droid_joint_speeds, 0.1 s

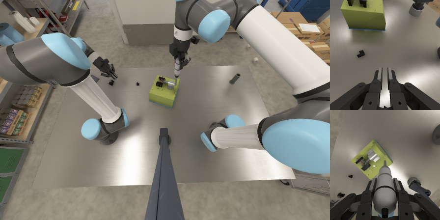R joints 31 -9 92 82 90 -89, 351 -90 394, -1 0 -100, -87 -50 1, 34. L joints -25 13 106 77 68 34, 484 374 152, -40 -60 -69, -89 43 14, 10. Camera -102 -2 840, 39 -1 -92, -3 -100 0

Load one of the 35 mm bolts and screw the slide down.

[0.00, 0.00, 0.00, 0.00, 0.00, 0.00, 0.71, -0.24, -0.06, 0.09, 0.65, 0.30, 0.36, 0.88]
